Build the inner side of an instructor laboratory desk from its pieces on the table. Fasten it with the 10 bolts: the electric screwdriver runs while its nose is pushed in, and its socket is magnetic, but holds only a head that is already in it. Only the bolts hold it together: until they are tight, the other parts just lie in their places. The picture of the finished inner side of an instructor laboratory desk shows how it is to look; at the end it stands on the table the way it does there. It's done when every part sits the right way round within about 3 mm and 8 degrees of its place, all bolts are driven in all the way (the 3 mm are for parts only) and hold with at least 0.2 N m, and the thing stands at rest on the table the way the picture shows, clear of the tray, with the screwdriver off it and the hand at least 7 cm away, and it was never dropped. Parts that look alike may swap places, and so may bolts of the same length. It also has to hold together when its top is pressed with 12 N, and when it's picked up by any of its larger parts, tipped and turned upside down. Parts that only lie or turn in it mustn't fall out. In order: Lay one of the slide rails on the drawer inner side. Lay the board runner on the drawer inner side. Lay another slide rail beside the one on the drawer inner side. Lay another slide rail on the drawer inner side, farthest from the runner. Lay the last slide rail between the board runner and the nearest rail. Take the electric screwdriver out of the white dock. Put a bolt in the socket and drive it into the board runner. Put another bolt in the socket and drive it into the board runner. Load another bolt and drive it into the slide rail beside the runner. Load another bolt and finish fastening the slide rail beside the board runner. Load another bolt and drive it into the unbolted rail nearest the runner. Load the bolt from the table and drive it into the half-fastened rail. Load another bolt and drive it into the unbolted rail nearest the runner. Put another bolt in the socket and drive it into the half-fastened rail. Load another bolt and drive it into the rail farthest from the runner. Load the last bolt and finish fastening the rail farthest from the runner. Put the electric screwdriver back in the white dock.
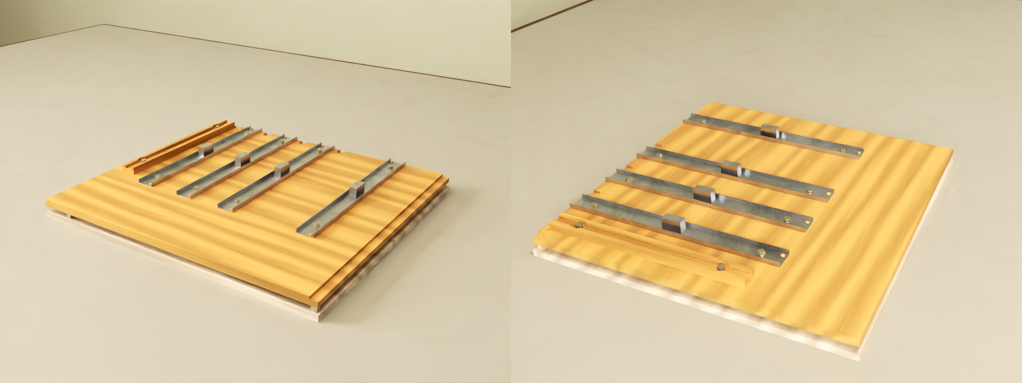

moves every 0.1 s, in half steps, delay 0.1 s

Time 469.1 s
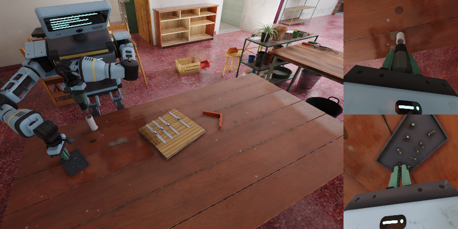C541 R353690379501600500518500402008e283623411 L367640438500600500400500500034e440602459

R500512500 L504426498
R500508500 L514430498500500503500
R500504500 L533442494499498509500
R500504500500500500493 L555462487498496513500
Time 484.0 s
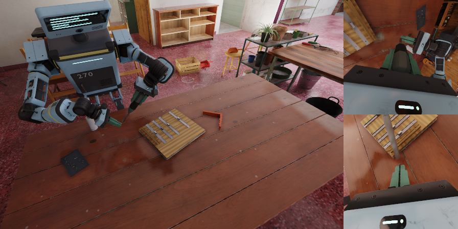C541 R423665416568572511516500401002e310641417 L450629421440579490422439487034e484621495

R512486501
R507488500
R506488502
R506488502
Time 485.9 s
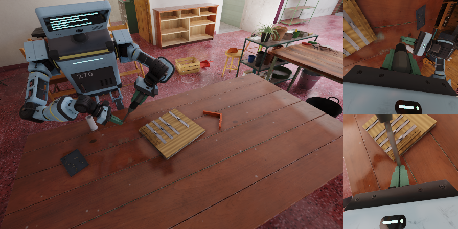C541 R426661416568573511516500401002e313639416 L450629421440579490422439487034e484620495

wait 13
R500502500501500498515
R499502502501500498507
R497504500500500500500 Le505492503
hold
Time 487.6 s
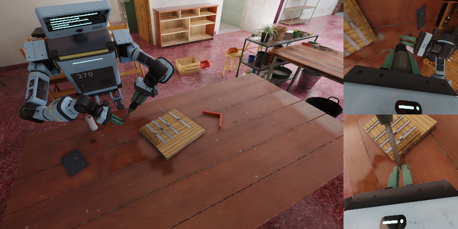C541 R426662416569572511516500401008e313639416 L450629421440579490422439487034e484621495

R496506499 Le508488506
R485516497
R473526493499498502500 L500496500
R453532480496496509500 L497496500
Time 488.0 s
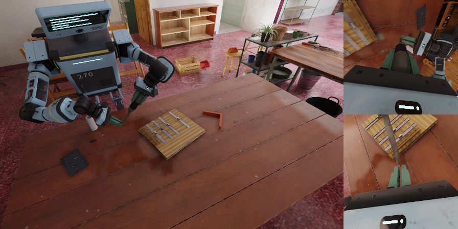C541 R424664416568572511516500401007e312640416 L450629421440579490422439487034e486619496

R437532468491494516500 L499498502501500498500
R422524455488492524500 L501502506504496491500
R415518448488490528500 L501504508507494483500
R413516444488488531500 L503506510509492477500
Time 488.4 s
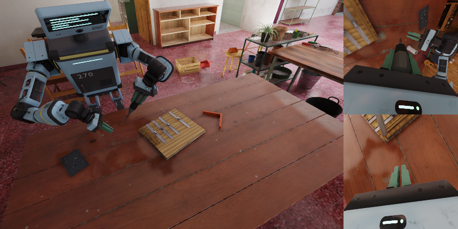C541 R409670408557582509521495402007e303638415 L450630421444583490419444484034e486618496

R411516442487488532500 L503508510511490474500e506470499
R410516444489486534500 L505508511511488471500e509462501
R410516447490486532500 L505508511509488470500
R411516445490486532500 L505508511508488471500e502468497
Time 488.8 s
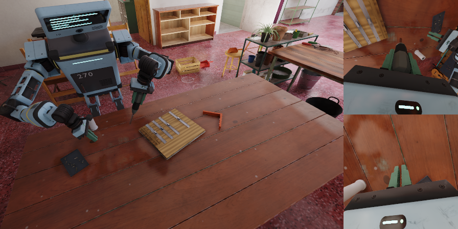C541 R389674396535593506532493406007e296631411 L451632423464593494411464474034e487612496

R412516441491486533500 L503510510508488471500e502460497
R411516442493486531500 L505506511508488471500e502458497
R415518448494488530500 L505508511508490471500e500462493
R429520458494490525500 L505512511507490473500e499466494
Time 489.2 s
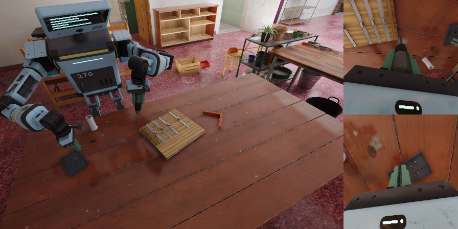C541 R369678383512599502544497410007e292625410 L452635426486599497408486464034e488605495

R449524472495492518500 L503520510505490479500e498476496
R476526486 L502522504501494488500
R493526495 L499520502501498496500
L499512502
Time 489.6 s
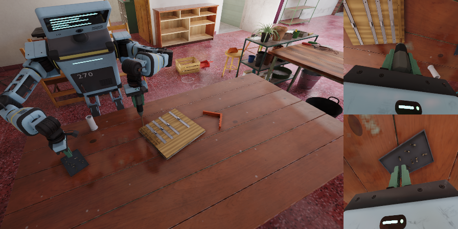C541 R360683378501600500548499412007e290624410 L452640427500600500409500459034e487600494

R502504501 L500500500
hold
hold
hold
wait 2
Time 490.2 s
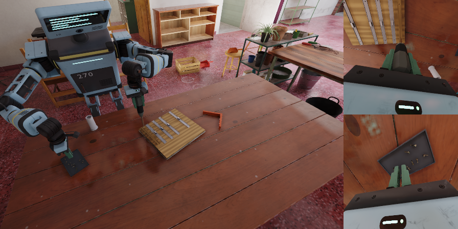C541 R360684378501600500548499412007e290625410 L452640427500600500409500459034e487601494

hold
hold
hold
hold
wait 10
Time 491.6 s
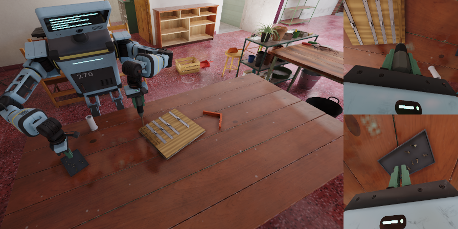C541 R360684378501600500548499412007e290625410 L452640427500600500409500459034e487601494

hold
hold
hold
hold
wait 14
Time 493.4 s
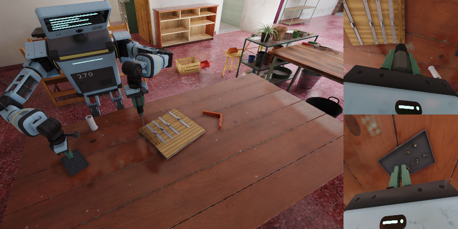C541 R360684378501600500548499412007e290625410 L452640427500600500409500459034e487601494

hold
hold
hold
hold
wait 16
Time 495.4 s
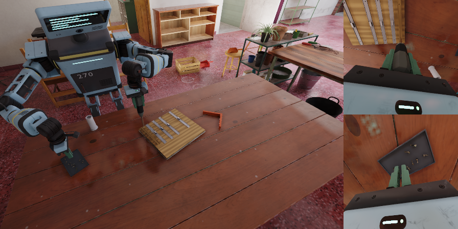C541 R360684378501600500548499412007e290625410 L452640427500600500409500459034e487601494

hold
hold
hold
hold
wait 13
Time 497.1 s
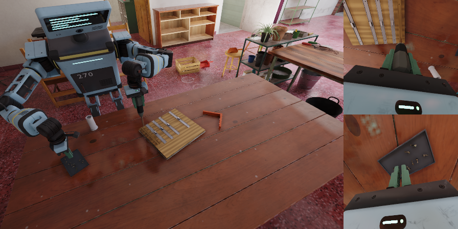C541 R360684378501600500548499412007e290625410 L452640427500600500409500459034e487601494

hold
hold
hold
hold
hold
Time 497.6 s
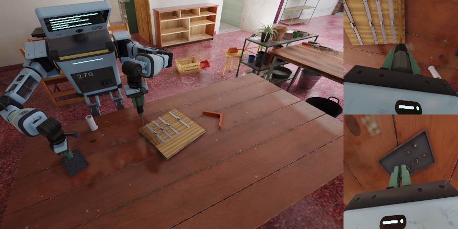C541 R360684378501600500548499412007e290625410 L452640427500600500409500459034e487601494

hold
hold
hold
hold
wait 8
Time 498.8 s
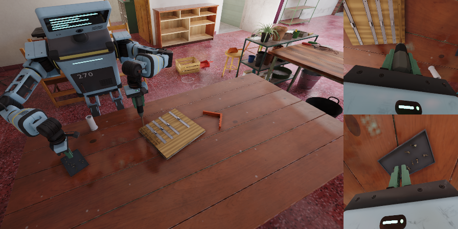C541 R360684378501600500548499412007e290625410 L452640427500600500409500459034e487601494

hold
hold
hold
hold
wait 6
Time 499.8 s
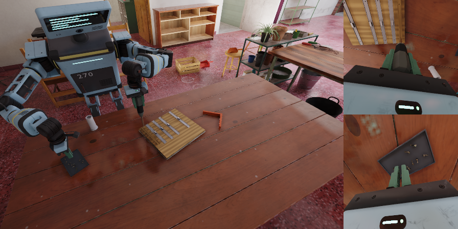C541 R360684378501600500548499412007e290625410 L452640427500600500409500459034e487601494

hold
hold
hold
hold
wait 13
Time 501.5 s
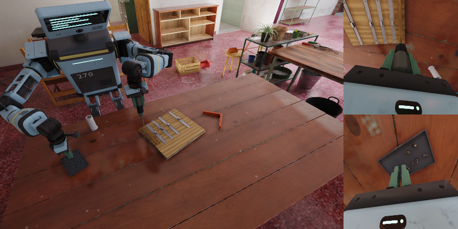C541 R360684378501600500548499412007e290625410 L452640427500600500409500459034e487601494

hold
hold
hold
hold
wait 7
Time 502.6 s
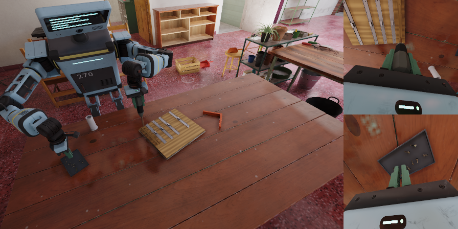C541 R360684378501600500548499412007e290625410 L452640427500600500409500459034e487601494

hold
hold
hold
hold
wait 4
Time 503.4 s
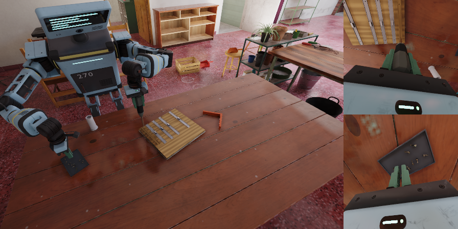C541 R360684378501600500548499412007e290625410 L452640427500600500409500459034e487601494

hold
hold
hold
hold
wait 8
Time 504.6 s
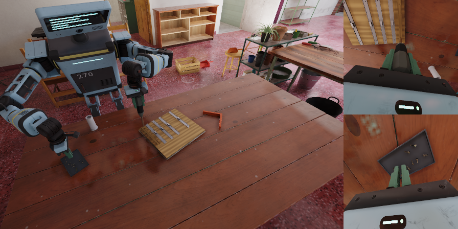C541 R360684378501600500548499412007e290625410 L452640427500600500409500459034e487601494

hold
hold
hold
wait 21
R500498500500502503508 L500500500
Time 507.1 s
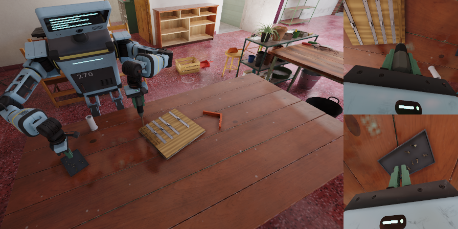C541 R360684378501600500548499412007e290625410 L452640427500600500409500459034e487601494

R502494497502512501500 L499508502
R507488493500522500511 L499516502
R509486491500528500500 L499516502
R510484490500532500510 L499512502
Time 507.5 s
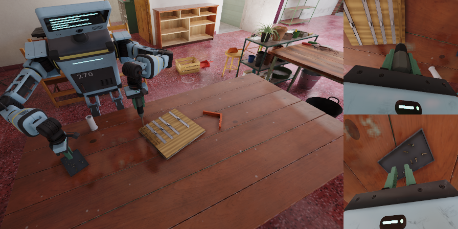C541 R361683377500600500540500408025e291625410 L452643427500600500409500458034e487602494

R510482490500536500500 L500510500
R511482491500536500510 L500508500
R511482491500534500500 L500506500
R511482488500534500510 L500504500
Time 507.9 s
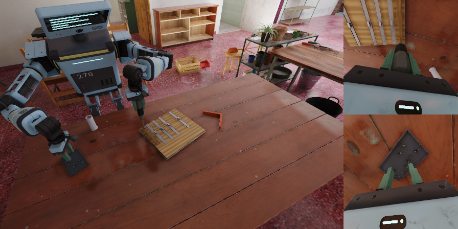C541 R364679375500600500515500401045e294624409 L452646427500600500409500459034e487604494

R511482488498536499500
R510484490499536502510
R510484490499536502500
R511482491500534500510
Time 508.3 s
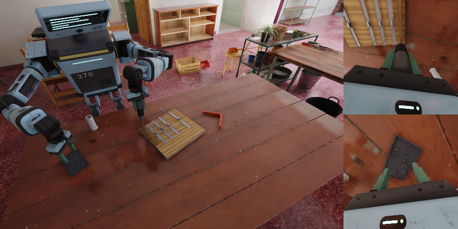C541 R366675372500600500487500401065e298623408 L452646427500600500409500459034e487604494

R510482490500534500500
R511482488500536500510
R511482488500536500500
R511482491500534500510
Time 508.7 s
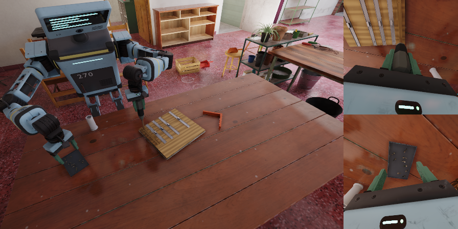C541 R368672370500600500461500408085e301621408 L452646427500600500409500459034e487604494

R510484490500534500500
R510484490500532500505
R509486491498528499500
R506490495498522499500
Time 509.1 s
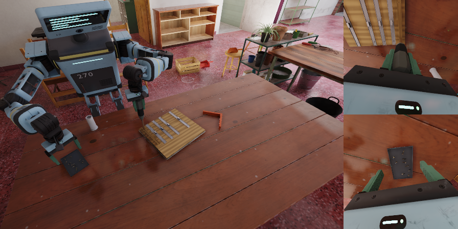C541 R371668368500600500439500421100e305619408 L452646427500600500409500459034e487604494

R504494498
hold
hold
hold
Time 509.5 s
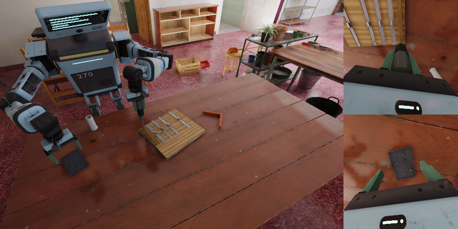C541 R372666367501600500431500428100e306619407 L452646427500600500409500459034e487604494

Le479584488
hold
hold
hold
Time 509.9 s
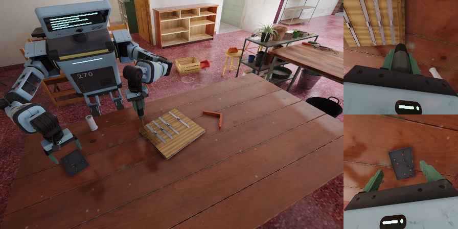C541 R372666367501600500431500427100e306619408 L452646427500600500409500458034e485614493

hold
hold
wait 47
R498500499500500500493
R496502502500508500500 L499502502
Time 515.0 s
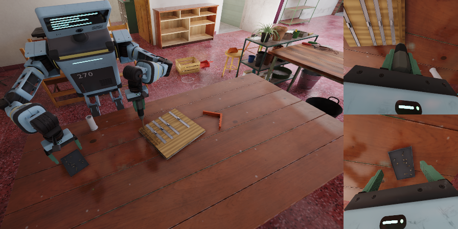C541 R372666367501600500431500427100e306619408 L452646427500600500409500459034e485615493

R494506505500518500487 L500506500
R491510506500526500500 L500510500
R488512506500530500490 L500510500
R487512508502534501500 L500510500
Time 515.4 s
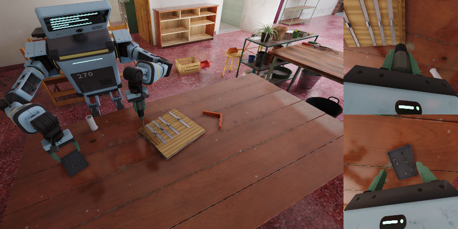C541 R371668368501600500423500436082e305620408 L452648427500600500409500459034e485615493

R490512508502534501489 L500508500
R490512508500534500500 L500508500
R488512506500534500490
R488514506500534500500
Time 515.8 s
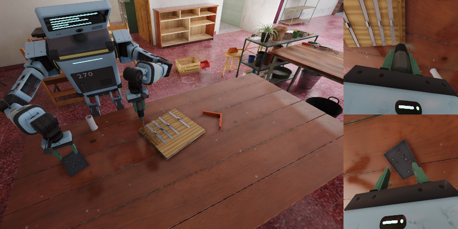C541 R368670369500600500409500458061e302622408 L452648427500600500409500459034e485616493

R490514508500534500489
R487512508500534500500 L500508500
R487512508500534500489
R488512506500536500500
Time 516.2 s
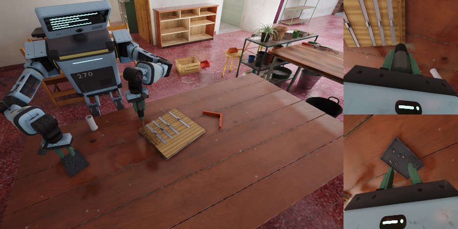C541 R365673371500600500401500483040e298625409 L452648427500600500409500458034e485616493

R490512508500534500490 L500508500
R490514508500534500500
R488516506500534500492
R488520506502534501500 L500508500
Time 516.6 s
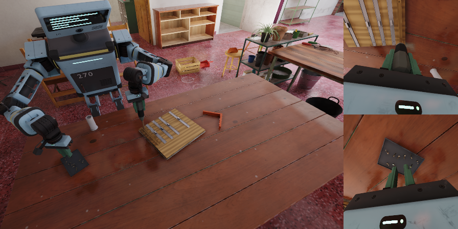C541 R363676373501600500401501510018e295628410 L452648427500600500409500458034e485616493

R490526508502532501500
R494528505500524500500
R496530502 L500508500
R500520500
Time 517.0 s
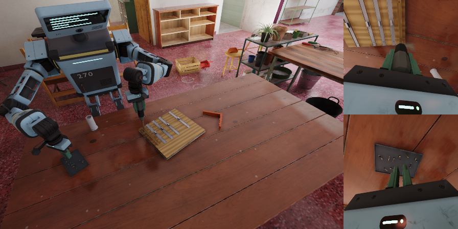C541 R360681374500600500405500533010e293631412 L452648427500600500409500458034e485616493

R500510500500500500503 L500508500
R500502500
L500508500
R500500500500500500496
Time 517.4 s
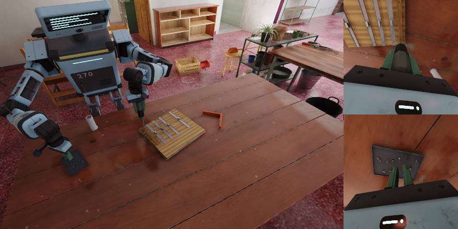C541 R360684374500600500406500534013e293632413 L452649427500600500409500458034e485616493

L500510500
hold
hold
hold
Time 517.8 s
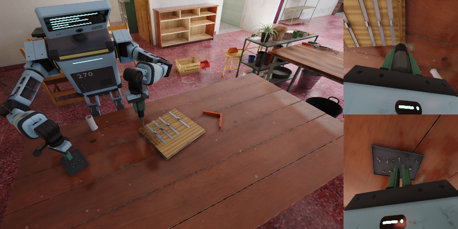C541 R360684374500600500406500534008e293632413 L452649427500600500409500458034e485616493

hold
hold
L500508500
L500510500
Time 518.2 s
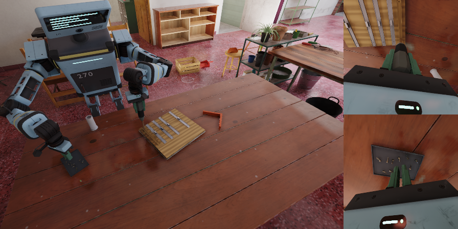C541 R360684374500600500406500534008e293632413 L452649427500600500409500458034e485616493

hold
hold
hold
hold
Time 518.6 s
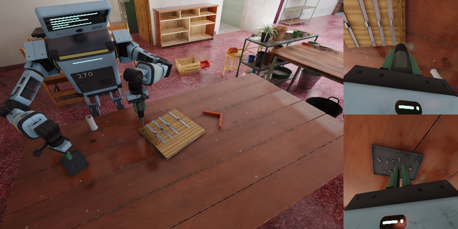C541 R360684374500600500406500534008e293632413 L452649427500600500409500458034e485616493

hold
L500510500
hold
hold
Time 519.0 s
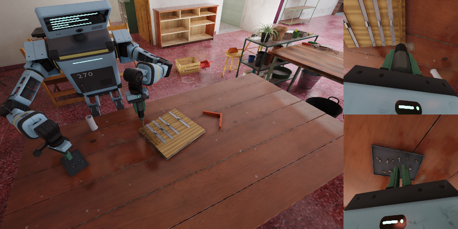C541 R360684374500600500406500534008e293632413 L452649427500600500409500458034e485616493

hold
hold
hold
Le466578489
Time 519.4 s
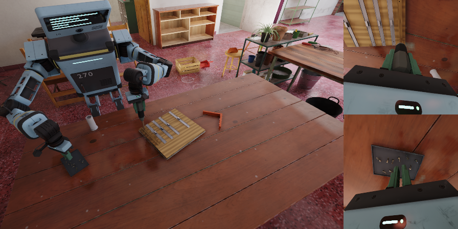C541 R360684374500600500406500534008e293632413 L452649427500600500409500458034e485616493

hold
hold
hold
hold
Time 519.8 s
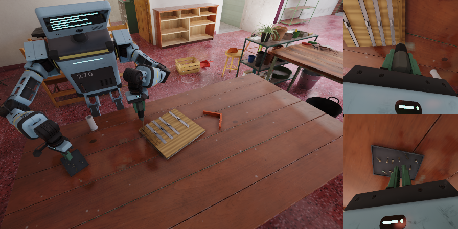C541 R360684374500600500406500534008e293632412 L452649427500600500410500457034e481626492

hold
hold
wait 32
R500504497 L500500500
R499514494500504500500 L500484500
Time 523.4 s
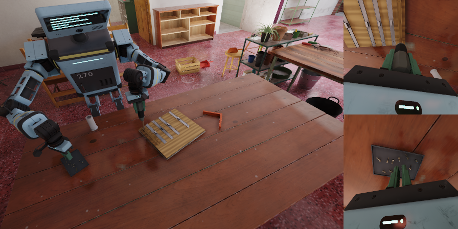C541 R360684374500600500406500534008e293632412 L452649427500600500409500459034e481626492

R500522493500508500500 L498466499499502504500
R500526493500508500500 L498442496498506510500
R499524494500506500500 L497440493496508519500
R497522498 L497454490495510528500
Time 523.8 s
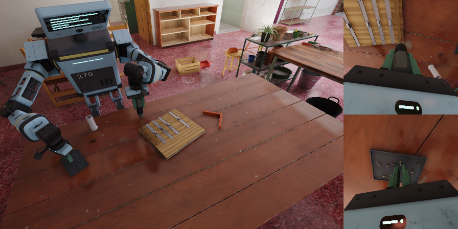C541 R360689373500600500408500538008e294634413 L452641427495600499408495461034e482621491

R498516499 L495470489493512531500
R500512500 L496478488491512533500
L496480488490512532500
R500502500 L495480489490514532500
